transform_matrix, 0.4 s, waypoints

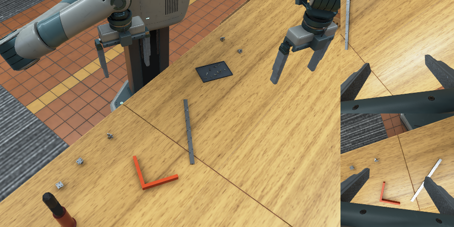R 455 -256 311, 0 0 -100, 0 100 0, 128. L 720 191 355, 0 0 -100, 0 100 0, 128. Base. Camera 1188 -421 1020, -56 25 -79, 40 92 0
right matrix: -1.000 -0.001 -0.003 0.455 -0.001 1.000 -0.002 -0.256 0.003 -0.002 -1.000 0.311; gripper: 0.128
left matrix: -1.000 -0.003 0.003 0.720 -0.003 1.000 -0.001 0.191 -0.003 -0.001 -1.000 0.355; gripper: 0.128
base: 0.000 0.000 0.000

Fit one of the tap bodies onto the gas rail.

right matrix: -1.000 -0.001 -0.003 0.454 -0.001 1.000 -0.002 -0.257 0.003 -0.002 -1.000 0.311
left matrix: -1.000 -0.003 0.004 0.720 -0.003 1.000 -0.001 0.190 -0.004 -0.001 -1.000 0.356
base: -0.013 -0.060 0.074
